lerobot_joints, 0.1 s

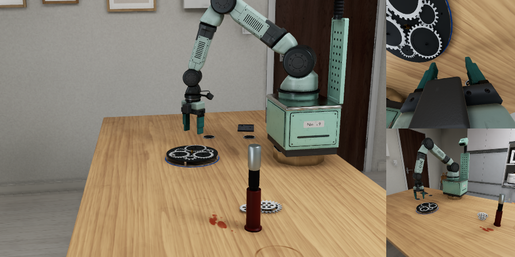R joints 27 47 3 116 -8 18 -54, 390 -203 85, 0 0 -100, 62 -79 0, 70. Camera 613 1656 594, -11 -96 -26, -99 12 -2
{"j1.pos": 26.7, "j2.pos": 46.5, "j3.pos": 3.4, "j4.pos": 115.5, "j5.pos": -8.2, "j6.pos": 18.0, "j7.pos": -54.5, "grip.pos": 74}

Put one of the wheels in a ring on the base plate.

{"j1.pos": 34.1, "j2.pos": 46.9, "j3.pos": 3.8, "j4.pos": 116.3, "j5.pos": -9.8, "j6.pos": 17.0, "j7.pos": -58.5, "grip.pos": 74}
